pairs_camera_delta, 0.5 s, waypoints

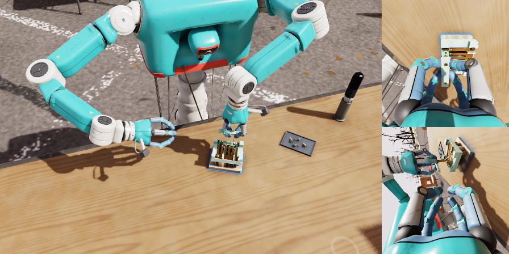R -65 20 1051, 89 5 46, -46 2 89, 17, tips 0 -15 123, 15 0 123, 0 15 123, -15 0 123. L 141 18 1100, -1 70 72, 58 59 -56, 20, tips 0 17 121, 17 0 122, 0 -17 122, -16 0 122. Base. Camera 922, 1 -69 -72

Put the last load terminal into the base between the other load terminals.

R: grip=+1 thumb thumb_x=+0 thumb_y=+0 thumb_z=+0 index index_x=+0 index_y=+0 index_z=+0 middle middle_x=+0 middle_y=+1 middle_z=+0 ring ring_x=-1 ring_y=+0 ring_z=+0 | L: position x=+3 y=+4 z=+4 grip=-15 thumb thumb_x=-1 thumb_y=-8 thumb_z=-4 index index_x=-10 index_y=+2 index_z=-5 middle middle_x=-4 middle_y=+13 middle_z=-7 ring ring_x=+13 ring_y=+2 ring_z=-7
